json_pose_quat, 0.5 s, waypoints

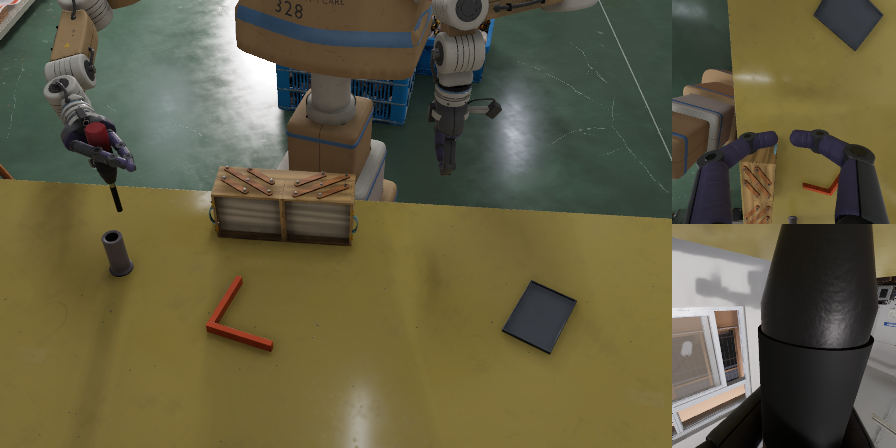R 627 -192 1061, 64 77 -1, -77 64 1, 0, tips 0 24 142, 0 31 157. L 369 330 1002, 0 0 -100, 94 34 0, 12, tips 0 14 130, 0 -14 131. Base. Camera 1339 423 1781, -68 -21 -70, -30 95 1
{"right": {"position": [0.627, -0.192, 1.061], "rotation": [0.634, -0.297, 0.647, 0.302], "gripper": 0.000, "thumb": [0.000, 0.024, 0.142], "index": [0.000, 0.031, 0.157]}, "left": {"position": [0.369, 0.330, 1.002], "rotation": [0.002, -0.573, -0.819, -0.001], "gripper": 0.012, "thumb": [0.000, 0.014, 0.130], "index": [0.000, -0.014, 0.131]}, "base": [0.000, 0.000, 0.000]}

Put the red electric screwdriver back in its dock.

{"right": {"position": [0.628, -0.193, 1.061], "rotation": [0.631, -0.297, 0.650, 0.301], "thumb": [0.015, 0.057, 0.108], "index": [-0.018, -0.029, 0.136]}, "left": {"position": [0.370, 0.330, 1.002]}, "base": [0.004, -0.018, 0.021]}
